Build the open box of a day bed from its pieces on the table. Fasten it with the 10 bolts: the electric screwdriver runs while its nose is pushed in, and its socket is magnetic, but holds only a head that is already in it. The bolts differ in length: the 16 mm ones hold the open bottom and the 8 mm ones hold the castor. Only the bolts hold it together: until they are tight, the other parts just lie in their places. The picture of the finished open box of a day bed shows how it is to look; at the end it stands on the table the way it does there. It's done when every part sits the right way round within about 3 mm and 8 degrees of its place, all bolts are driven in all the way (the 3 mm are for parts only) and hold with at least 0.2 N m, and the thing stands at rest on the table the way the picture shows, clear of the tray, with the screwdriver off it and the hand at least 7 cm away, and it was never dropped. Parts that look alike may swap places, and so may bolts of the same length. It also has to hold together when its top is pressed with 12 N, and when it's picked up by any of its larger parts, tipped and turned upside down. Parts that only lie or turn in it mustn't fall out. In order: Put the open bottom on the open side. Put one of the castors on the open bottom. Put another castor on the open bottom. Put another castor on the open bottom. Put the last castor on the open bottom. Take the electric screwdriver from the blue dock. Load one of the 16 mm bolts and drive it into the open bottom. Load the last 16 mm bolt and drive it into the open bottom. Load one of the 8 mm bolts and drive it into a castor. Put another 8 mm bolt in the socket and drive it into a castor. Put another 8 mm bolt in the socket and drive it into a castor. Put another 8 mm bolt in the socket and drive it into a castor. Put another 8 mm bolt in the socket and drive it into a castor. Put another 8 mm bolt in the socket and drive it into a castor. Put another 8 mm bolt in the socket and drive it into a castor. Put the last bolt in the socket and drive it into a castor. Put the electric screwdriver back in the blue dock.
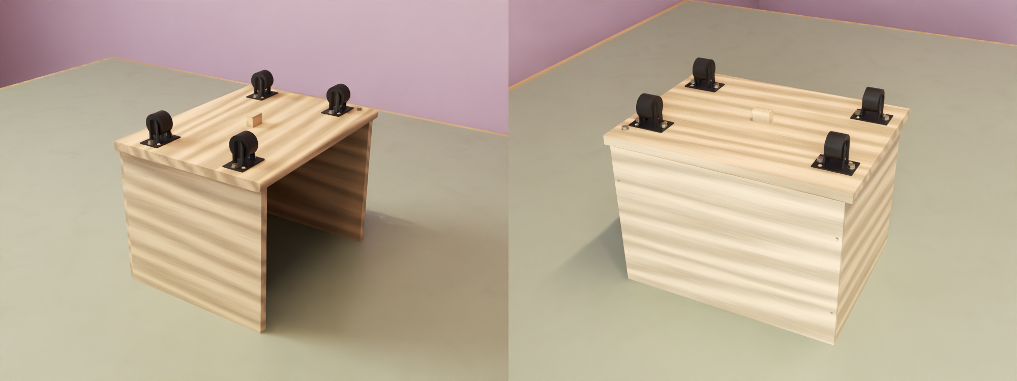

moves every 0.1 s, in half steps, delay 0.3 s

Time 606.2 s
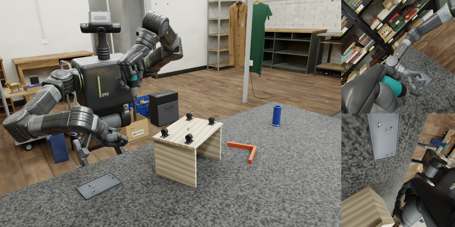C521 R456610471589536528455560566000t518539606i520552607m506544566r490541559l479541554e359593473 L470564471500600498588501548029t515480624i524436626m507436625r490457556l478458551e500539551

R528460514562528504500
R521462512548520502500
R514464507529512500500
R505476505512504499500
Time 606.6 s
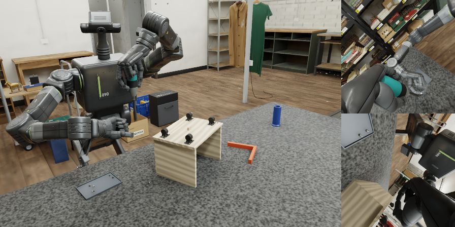C521 R463603471594529519474522594000t518539606i520552607m506544566r490541559l479541554e360597474 L470564471500600498588501548029t515480624i524436626m507436625r490457556l478458551e500539550

hold
hold
Lt503473492m499512494
hold
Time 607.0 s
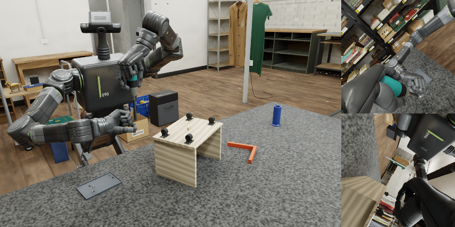C521 R466597472595526516483499599000t518539606i520552607m506544566r490541559l479541554e360599475 L470564471500600498588501548029t515480624i524436626m507436625r490457556l478458551e500538550

hold
hold
hold
hold
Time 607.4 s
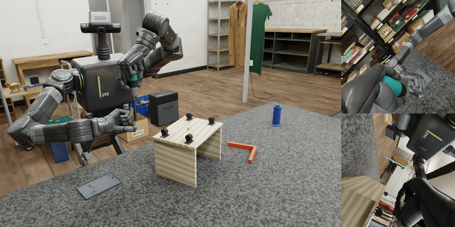C521 R466597472595525517483499599000t518539606i520552607m506544566r490541559l479541554e360599475 L470564471500600498588501548029t516480624i524436626m506436625r490457556l478458551e500539550

hold
hold
Lt502473492
hold
hold
Lm500511495
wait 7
R501498504502500498500
R501498504506502492500
R500500502511500485500
R500500502514500480500 Lt501473492
R500500502514500482500
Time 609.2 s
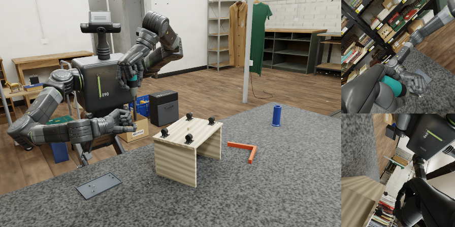C521 R466597472596524517483498599000t518539606i520552607m506544566r490541559l479541554e360600475 L470564471500600498588501548029t516480624i524436626m507436625r490457556l478458551e500538550

R500498502509500488500
hold
R501498504
hold
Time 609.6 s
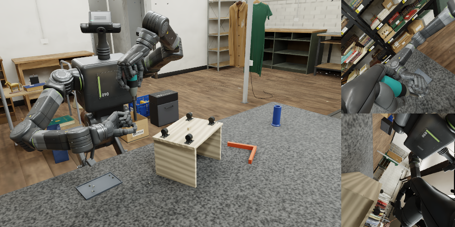C521 R466597472598512518483491598000t518539606i520552607m506544566r490541559l479541554e360604477 L470564471500600498588501548029t515480624i524436626m507436625r490457556l478458551e500539550

Ri500497498
hold
hold
hold
hold
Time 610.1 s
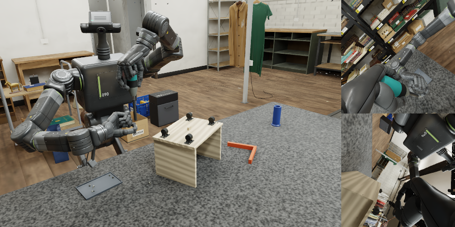C521 R466597472598511518482491598000t518539606i519552607m506544566r490541559l479541554e360605477 L470564471500600498588501548029t515480624i524436626m507436625r490457556l478458551e500538550

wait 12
L500502502
L500508500
L500512500
L498510500
L498506502
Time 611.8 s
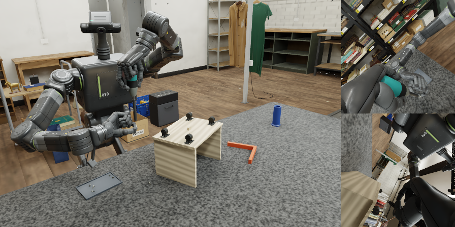C521 R466597472598511518483491598000t518539606i519552607m506544566r490541559l479541554e360605477 L470565470500600498588501548029t515480624i524436626m507436625r490457556l478458551e500539550

hold
hold
hold
hold
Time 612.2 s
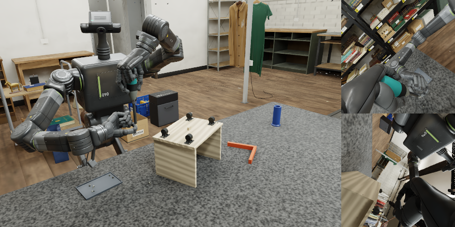C521 R466597472598511518483491598000t518539606i519552607m506544566r490541559l479541554e360605477 L470567470500600498588501548029t515480624i524436626m507436625r490457556l478458551e500540550

R500496502
hold
hold
Lt502473492
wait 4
Rt500505498i501494497 L501496506
Rt501510495i502490493 L502498510
Rt502514492i503487491m500500499r500501499l500501499 L503500512
Rm500500498r500501498l500501498 L501500512
Ri503486490m500500497 L500500510
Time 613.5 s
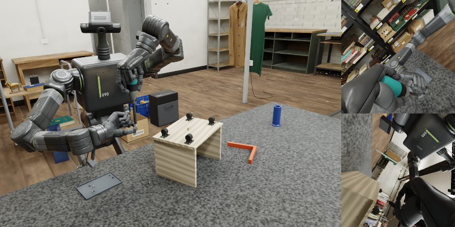C521 R466597472598511518482491598000t518539606i519552607m506544566r490541559l479541554e360605477 L470567470500600498588501548029t515480624i524436626m507436625r490457556l478458551e500540550

Rr499501498
Rm500501499l500500499 L501500504
L500500502
L500502500
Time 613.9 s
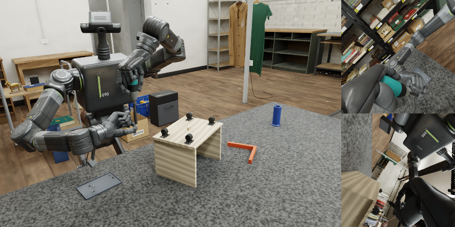C521 R466597472598511518482491598000t518540606i519552608m506544564r490542557l478542552e360605477 L470568471500600498588501548029t515480624i524436626m507436625r490457556l478458551e503541551

hold
L498500502
L499502504
L498504502
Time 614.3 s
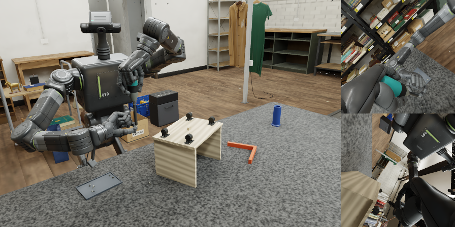C521 R466597472598511518483491598000t518540606i519552608m506545563r489543556l478542551e360605477 L470569471500600498588501548029t515480624i524436626m507436625r490457556l478458551e503541551

L500504502
Rt501514492 L501494504
hold
hold
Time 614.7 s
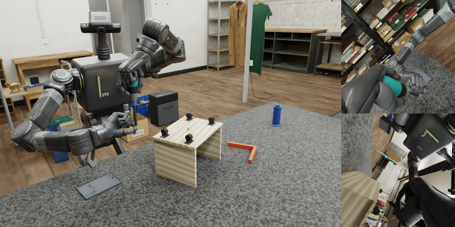C521 R466597472598511518483491598000t518540606i519552608m506545563r489543556l478542551e360605477 L470570471500600498588501548029t515480624i524436626m507436625r490457556l478458551e503542551

hold
hold
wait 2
L501498504
L501500504
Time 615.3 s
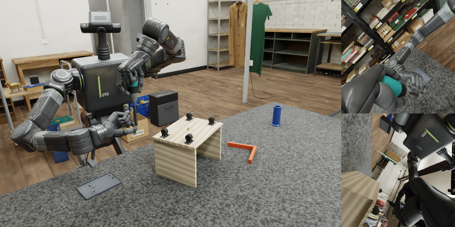C521 R466597472598511518482491598000t519540607i519552608m506545563r489543556l478542551e360605477 L470569471500600498588501548029t515480624i524436626m507436625r490457556l478458551e503541551

L500500502498488500500
L500498502500474500500
L500498502500464500500
L501498504498462500500
L503498503498464500500
L502498502498464500500
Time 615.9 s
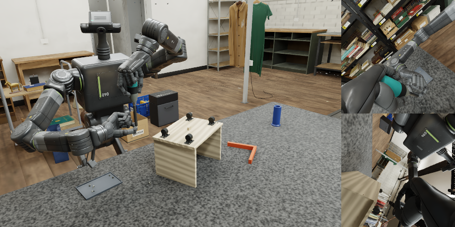C521 R466597471598511518482491598000t519540607i519552608m506545563r489543556l478542551e360605477 L470570471500600498582501557029t515480624i524436626m507436625r490457556l478458551e504541552

L500498502500476500500
L500496502500488500500
L501494504e497492503
Rt500514491 L501490504
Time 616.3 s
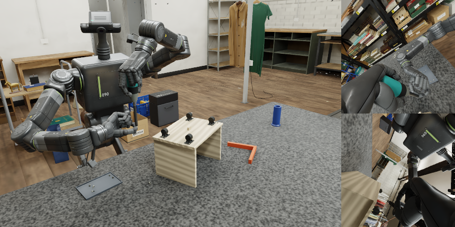C521 R466597472598511518482491598000t519540607i519552608m506545563r489543556l478542551e360605477 L470570473501600498566501575029t515480624i524436626m507436625r490457556l478458551e508539556

hold
L501490504
hold
hold
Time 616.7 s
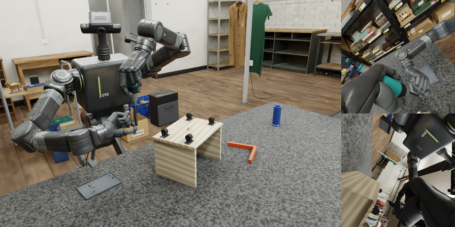C521 R466597472598510518482491598000t519540607i519552608m506545563r489543556l478542551e360606477 L470569473501600499564500577029t515480624i524436626m507436625r490457556l478458551e508537557

hold
hold
L501500504
L501506504
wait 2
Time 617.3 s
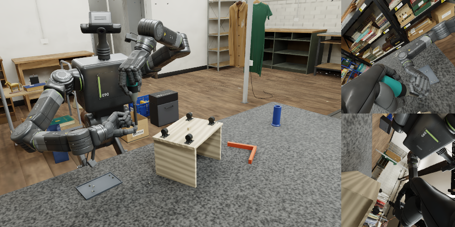C521 R466597472598511518482491598000t519540607i519552608m506545563r489543556l478542551e360606477 L470569473501600498564501577029t515480624i524436626m507436625r490457556l478458551e507537557

Rt499514491 Lm499511496
hold
L501494504
L501490504
L500488502
hold
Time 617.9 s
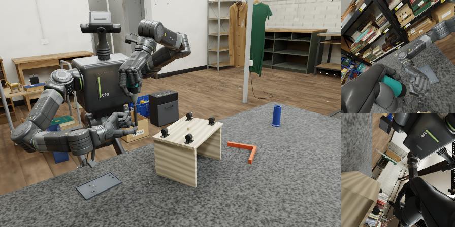C521 R466597472598511518483491598000t518540607i519552608m506545563r489543556l478542551e360606477 L470570473501600498564501577029t515480624i524436626m506436625r490457556l478458551e508537557

hold
hold
hold
hold
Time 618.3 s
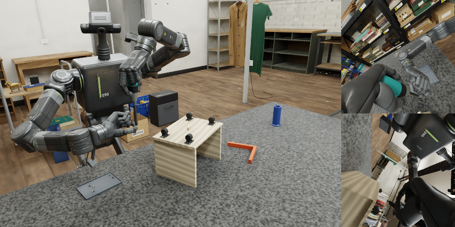C521 R466596472598510518482491598000t518540607i519552608m506545563r489543556l478542551e360606477 L470569473501600498564501577029t515480624i524436626m506436625r490457556l478458551e507537557

L501500504
L501504504500498500500
L501504504500488500500
L501500504500474500500
L501498504500466500500
L501498504500462500500
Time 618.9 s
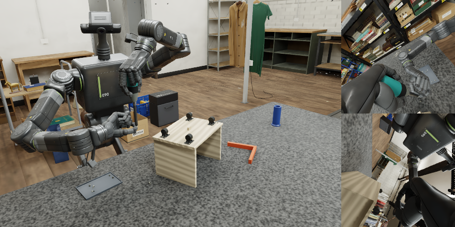C521 R466597472598511518483491598000t518540607i519552608m506545563r489543556l478542551e360606477 L470569473501600498563501577029t515480624i524436626m506436625r490457556l478458551e508537557

L500498502500462500500
L500500502498464500500e492472512
L500498502498476500500
hold
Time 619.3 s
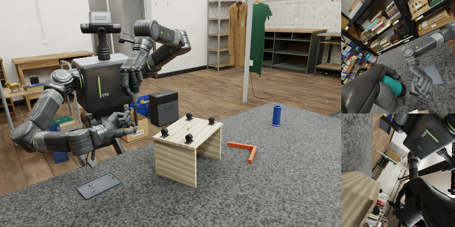C521 R466597472598511518482491598000t518540607i519552608m506545563r489543556l478542551e360606477 L469569474502600499545500589029t515480624i524436626m506436625r490457556l478458551e508534559

L501494504
L501490504
L501488504
hold
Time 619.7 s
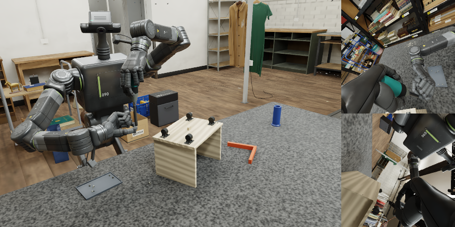C521 R466597472598510518482491598000t518540607i519552608m506545563r489543556l478542551e360605477 L469570475502600499532501595029t515480624i524436626m506436625r490457556l478458551e507530561

hold
Rt502513492
Rt505515491i503487491 L500496502
R501500504
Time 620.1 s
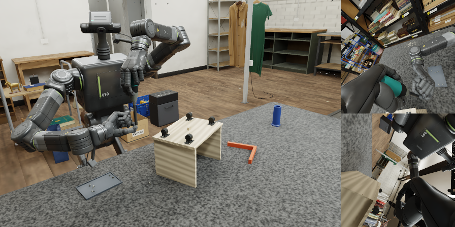C521 R466596472598511518483491598000t515540606i519552608m506545563r489543556l478542551e360605477 L469569475502600499532501595029t516480624i524436626m506436625r490457556l478458551e507530561

R499506504t504510494i502492494m500499502r500500501l500500501
R499514504t503501498i500501498m500497504r500500504l501499504
R498514502t503494500i499509500m500499509r501497508l501498507
Rt503493501i499509501m500500508r500499505l500499504
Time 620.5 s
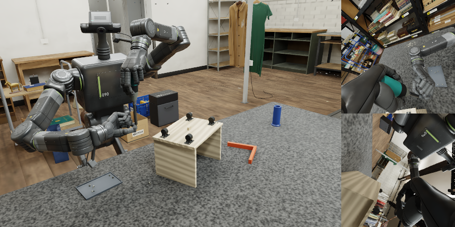C521 R466597471598511518482491598000t515542606i520549607m506545563r489543556l478542551e360605477 L469569475501600499532500595029t516480624i524436626m506436625r490457556l478458551e507530561

R500500502
Rr500500502l500500502
Rm500500502r500500502
Rr500500502
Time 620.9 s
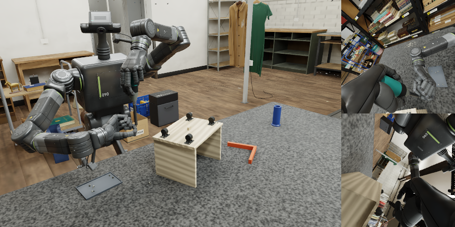C521 R466599471598511519482491598000t518536606i519557607m507544572r490541563l478540557e360606478 L469569475502600499532501595029t516480624i524436626m506436625r490457556l478458551e507530561

Rr500500501 Lt501473493
Rr500499501l501499501
hold
hold
hold
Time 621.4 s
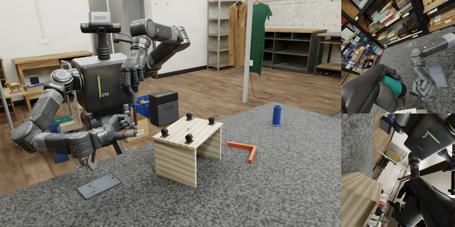C521 R466599472598511518482491598002t518535606i519559608m507544574r490541565l478540559e360606478 L469569475502600499532501595029t516480624i524436626m506436625r490457556l478458551e507530561

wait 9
Lm500511495
hold
hold
hold
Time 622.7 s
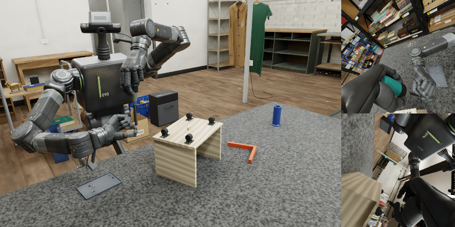C521 R466599471598511518483491598002t518535606i519559608m507544574r490540566l479539560e360606478 L469569475502600499532501595029t515480624i524436626m506436625r490457556l478458551e507530561

Lt501473492
hold
hold
hold
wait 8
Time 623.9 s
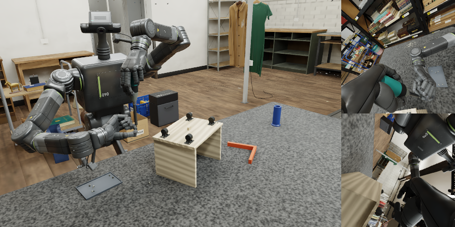C521 R466599471598511518482491598002t518535606i519559608m507544574r490540566l479539560e360606478 L469569475502600499532501595029t515480624i524436626m507436625r490457556l478458551e507530561

hold
hold
hold
hold
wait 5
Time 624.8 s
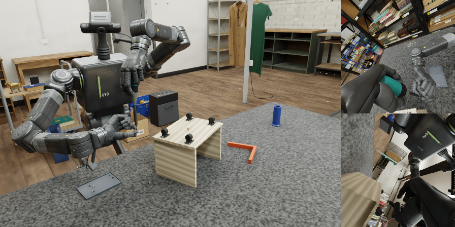C521 R466599471598511518482491598002t518535606i519559608m507544574r490540566l479539560e360606478 L469569475502600499532501595029t515480624i524436626m507436625r490457556l478458551e507530561

hold
hold
hold
hold
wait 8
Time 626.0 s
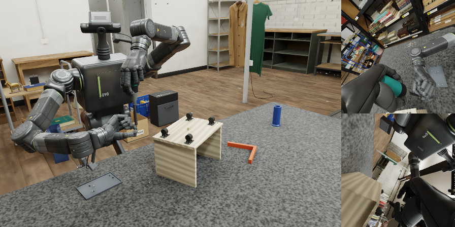C521 R466599471598511518482491598002t518535606i519559608m507544574r490540566l479539560e360606478 L469569475502600499532501595029t515480624i524436626m507436625r490457556l478458551e507530561

hold
hold
hold
hold
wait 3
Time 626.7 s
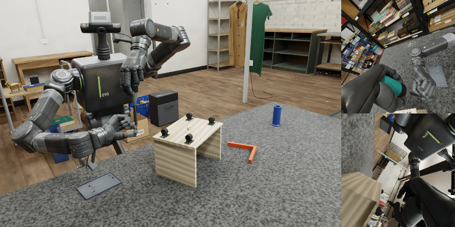C521 R466599471598511518482491598002t518535606i519559608m507544574r490540566l479539560e360606478 L469569475502600499532501595029t515480624i524436626m507436625r490457556l478458551e507530561

hold
hold
hold
hold
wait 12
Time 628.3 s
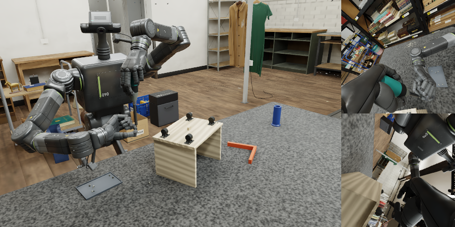C521 R466599471598511518482491598002t518535606i519559608m507544574r490540566l479539560e360606478 L469569475502600499532501595029t515480624i524436626m507436625r490457556l478458551e507530561

hold
hold
hold
hold
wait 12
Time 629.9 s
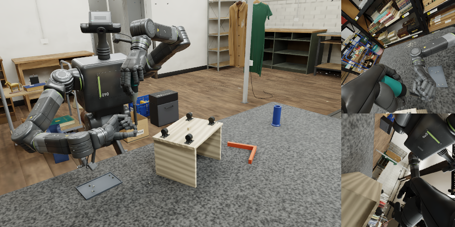C521 R466599472598511518482491598002t518535606i519559608m507544574r490540566l479539560e360606478 L469569475502600499532501595029t515480624i524436626m507436625r490457556l478458551e507530561

hold
hold
hold
hold
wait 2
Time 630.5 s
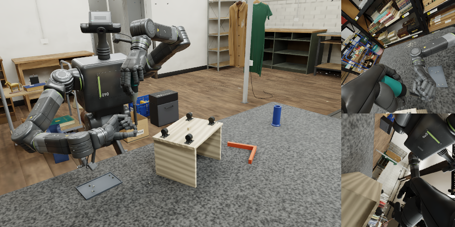C521 R466599471598511518482491598002t518535606i519559608m507544574r490540566l479539560e360606478 L469569475502600499532501595029t515480624i524436626m507436625r490457556l478458551e507530561

hold
hold
hold
hold
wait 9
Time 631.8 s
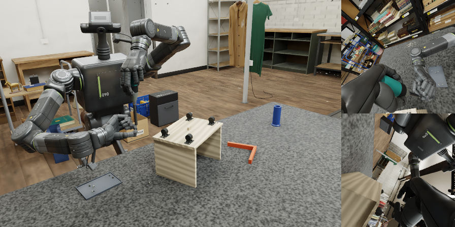C521 R466599471598511518482491598002t518535606i519559608m507544574r490540566l479539560e360606478 L469569475502600499532501595029t515480624i524436626m507436625r490457556l478458551e507530561

hold
hold
hold
hold
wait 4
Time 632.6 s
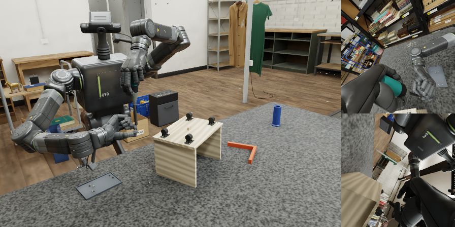C521 R466599472598511518482491598002t518535606i519559608m507544574r490540566l479539560e360606478 L469569475502600499532501595029t515480624i524436626m507436625r490457556l478458551e507530561

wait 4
R501498504 L501492504
R501502504 L501488504
R498508502 L505480503500498500500
R492516502 L516474498500494500500
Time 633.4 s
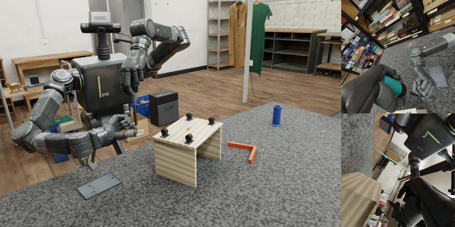C521 R466599471598511518482491598002t518535606i519559608m507544574r490540566l479539560e360606478 L469569475502600499532501595029t515480624i524436626m507436625r490457556l478458551e507530561

R484526500501502506500 L539476491500484500500
R470540494504504518500 L571488480500474500500
R459546491508508533500 L594498471500466498500e500502498
R452542486513514548500 L605504466500462500500
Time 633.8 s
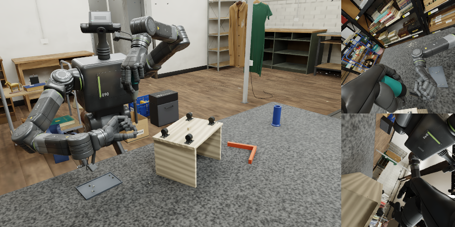C521 R465601471598511518482491598002t518535606i519559608m507544574r490540566l479539560e360607478 L470566474502600499531501595029t515480624i524436626m507436625r490457556l478458551e506529561

R449532483518518562500 L607506466500460498500
R447528483521524567500 L607508467500460500500
R449528483521528567500 L607508466500460498500
R451528484521532565500 L601508467498462498500
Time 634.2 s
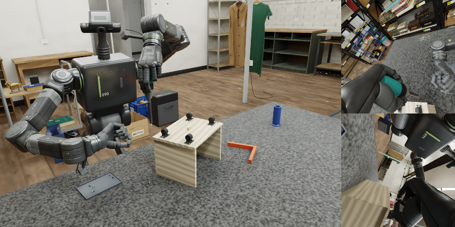C521 R458610469595528514490483598002t518535606i519559608m507544574r490540566l479539560e352605479 L485566470502600499511501599029t515480624i524436626m507436625r490457556l478458551e506529561

R453530482520536563500 L586516472498468498500
R453532484520540563500 L558526483500478498500e487518480
R451534484520544561500e467464501 L529534493500488498500
R451532484521548557500 L512532499e506512499
